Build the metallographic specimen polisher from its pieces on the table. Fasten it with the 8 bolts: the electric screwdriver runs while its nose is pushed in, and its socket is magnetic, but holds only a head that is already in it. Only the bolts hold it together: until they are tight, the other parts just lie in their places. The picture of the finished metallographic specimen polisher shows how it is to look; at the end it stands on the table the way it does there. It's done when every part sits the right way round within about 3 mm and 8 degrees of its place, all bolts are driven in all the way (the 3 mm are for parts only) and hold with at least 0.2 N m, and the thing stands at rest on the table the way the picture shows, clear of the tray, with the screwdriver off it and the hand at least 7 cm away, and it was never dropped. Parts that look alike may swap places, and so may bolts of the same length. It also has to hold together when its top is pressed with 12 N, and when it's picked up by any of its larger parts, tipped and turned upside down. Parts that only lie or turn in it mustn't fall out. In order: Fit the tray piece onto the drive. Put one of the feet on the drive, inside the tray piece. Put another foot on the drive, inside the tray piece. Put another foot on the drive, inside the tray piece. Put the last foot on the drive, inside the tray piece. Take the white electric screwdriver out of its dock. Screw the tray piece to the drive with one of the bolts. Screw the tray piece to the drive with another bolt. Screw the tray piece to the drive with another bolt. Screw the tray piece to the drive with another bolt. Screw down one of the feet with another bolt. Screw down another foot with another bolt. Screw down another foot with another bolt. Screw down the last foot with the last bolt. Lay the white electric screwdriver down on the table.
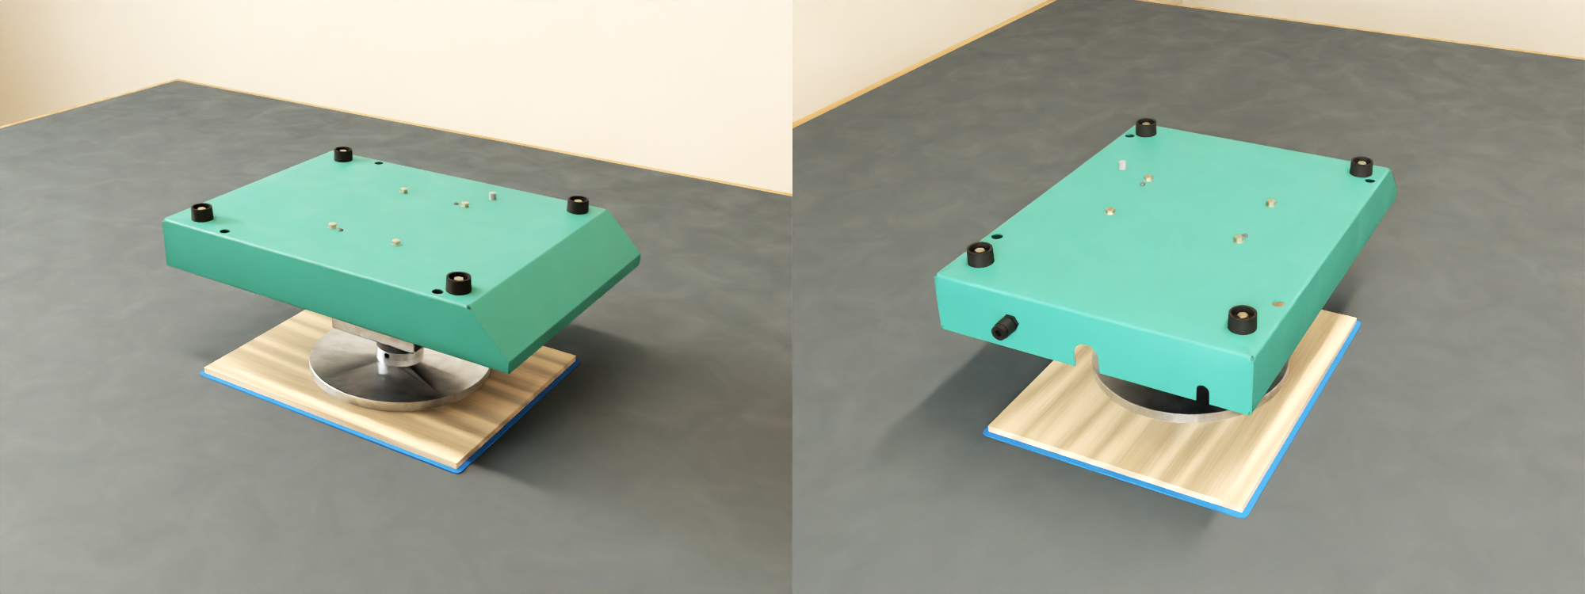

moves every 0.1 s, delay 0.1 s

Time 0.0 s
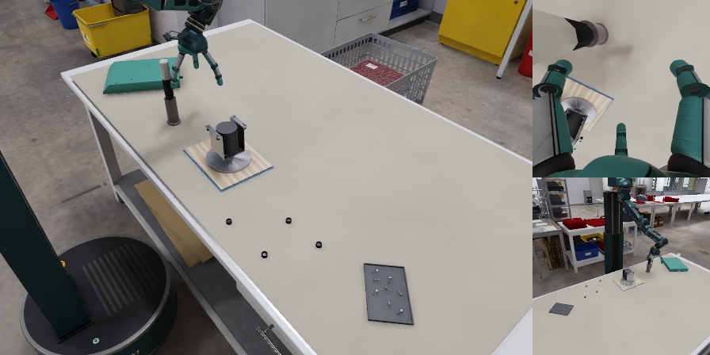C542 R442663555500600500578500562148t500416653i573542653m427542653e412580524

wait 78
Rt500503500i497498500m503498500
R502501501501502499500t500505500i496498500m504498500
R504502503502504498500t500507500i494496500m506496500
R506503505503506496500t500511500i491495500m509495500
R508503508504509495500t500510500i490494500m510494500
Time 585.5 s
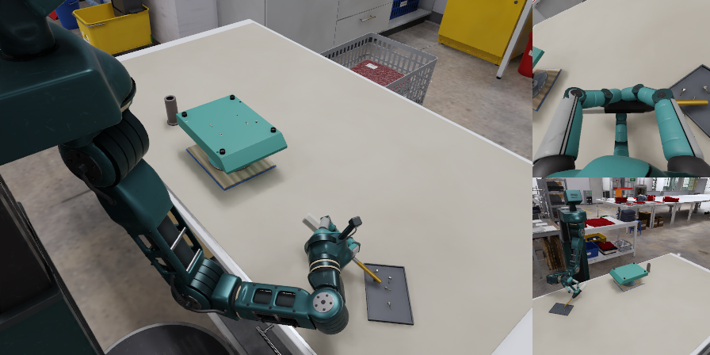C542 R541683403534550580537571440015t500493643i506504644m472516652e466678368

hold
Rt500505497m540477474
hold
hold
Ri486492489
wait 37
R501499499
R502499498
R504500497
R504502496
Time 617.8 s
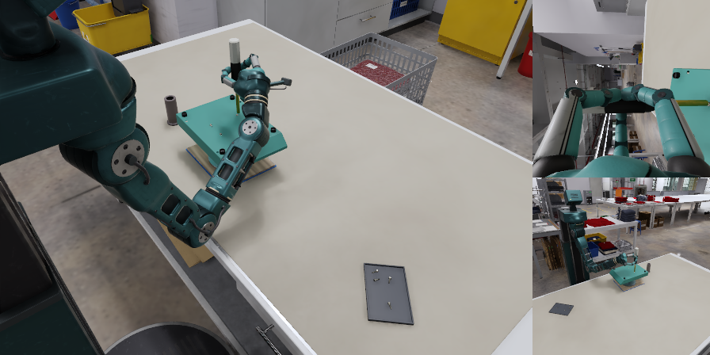C542 R483633512469505595456588481016t500492643i507504644m472516653e458676407

R532487487497507496500
R538492484495509495500
R542498481494510495500
R543502478494511495500
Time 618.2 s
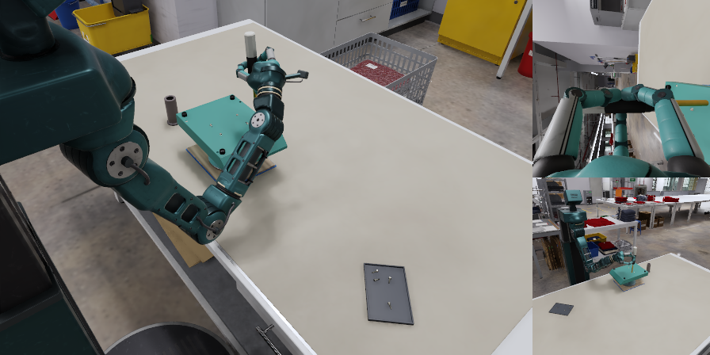C542 R496628507479512597460590481016t500492643i507504644m472516653e464674407

R542505476493511495500
R540510475492511496500
R538513475491512497500
R537515474490512497500
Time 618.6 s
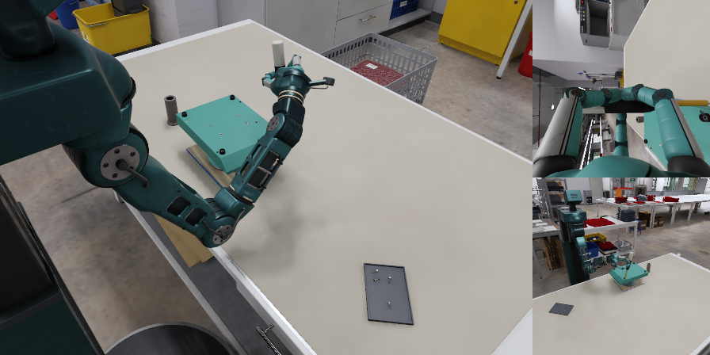C542 R515631497496523597463590478016t500492643i507504644m472516653e470673404

R536516473490512497500
R534517471490512498500
R533519470490512499500
R533520470489512499500
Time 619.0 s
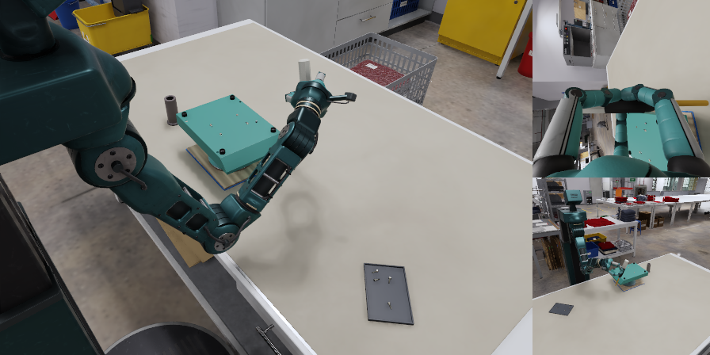C542 R532639485515537592462588471016t500492643i507504644m472516653e472674400

R533521470489512499500
R532521469489512499500
R530521469489512499500
R529521468488512499500
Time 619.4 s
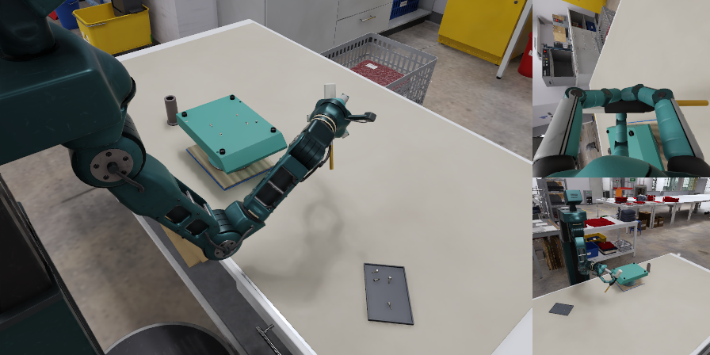C542 R547648472531550581457583464016t500492643i507504644m472516653e474674396

R529520468488512500500
R531520467488512500500
R531521467488512500500
R530521466488512500500
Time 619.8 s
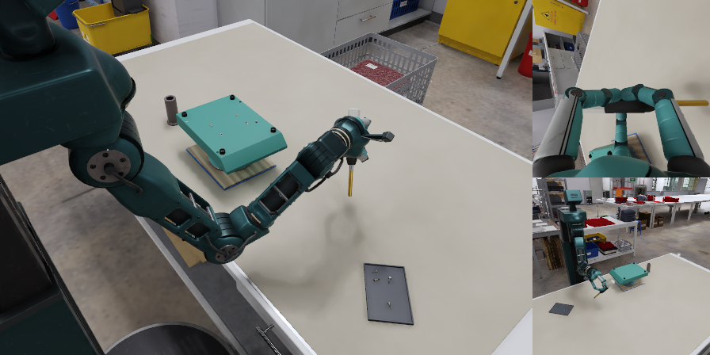C542 R560658457544563564451577458016t500492643i506504644m472516653e476673393

R528519465488512500500
R528518465487513501500
R529518465487513501500
R528518465487512501500
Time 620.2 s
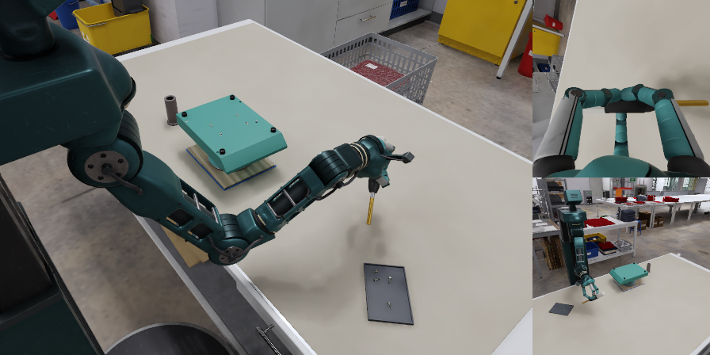C542 R574668441554573542442568455016t500492643i506504644m472516653e479672392

R526518465487511501500
R522518468489510500500
R517518474491508500500
R511516481493506500500
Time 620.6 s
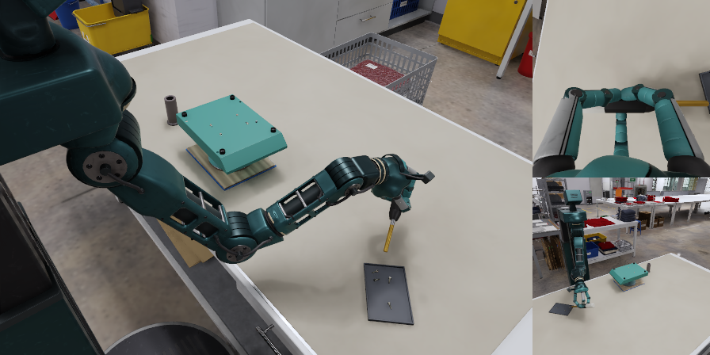C542 R586677426558580518434559453016t500492643i506504644m472516653e483669391

R507513486495505500500
R503510492
R501507496
hold
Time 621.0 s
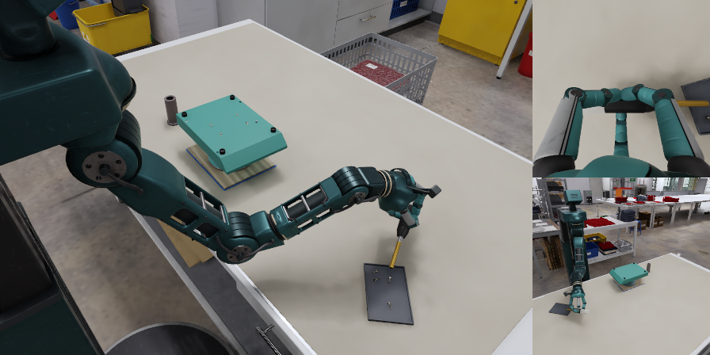C542 R589683419558581508431555454016t500492643i506504644m472516653e484669390

hold
hold
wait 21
R499499499
R499500496
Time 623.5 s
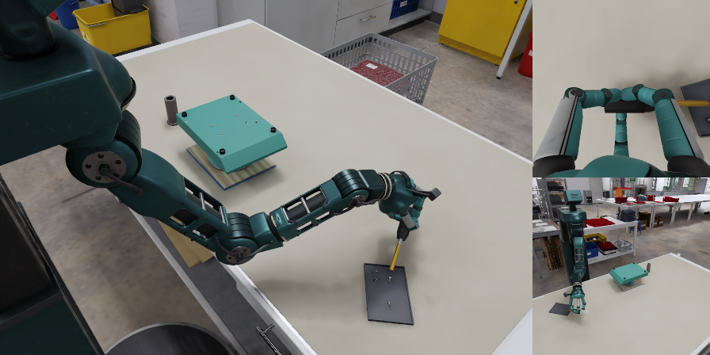C542 R589684419559581508431555454016t500492643i506504644m472516653e483670390

R499501494
R499502495
R500502496
R500503497
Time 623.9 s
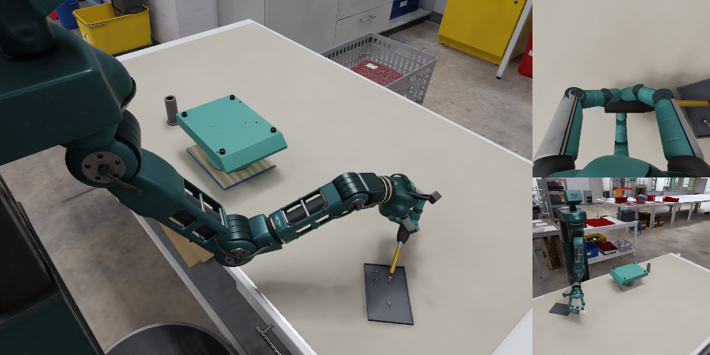C542 R589685417558581508431555454016t500492643i506504644m472516653e483670389

R499503499
R498501499
hold
R499499498
